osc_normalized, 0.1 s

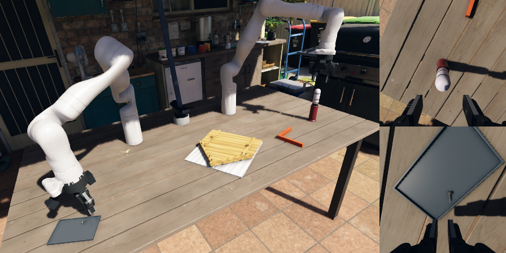R 512 -611 61, -2 11 -99, -94 -34 -2, 14. L 451 651 256, 0 0 -100, -87 -50 0, 56. Camera 1196 -536 641, -80 39 -46, 47 88 -7

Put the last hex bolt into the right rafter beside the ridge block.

[0.009, -0.076, -0.011, -0.021, 0.000, 0.023, 0.66, 0.000, 0.000, 0.000, 0.000, 0.000, 0.000, -0.32]
